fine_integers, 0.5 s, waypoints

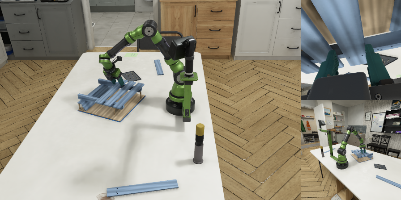R 377 -100 113, -19 -42 -89, 91 -42 0, 47. Camera 27 1501 971, 8 -85 -52, -100 -8 -3
37658,-9962,11258,23824,15163,-5798,4686

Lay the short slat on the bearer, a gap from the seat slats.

34684,-11286,13347,28197,9407,-5337,4686
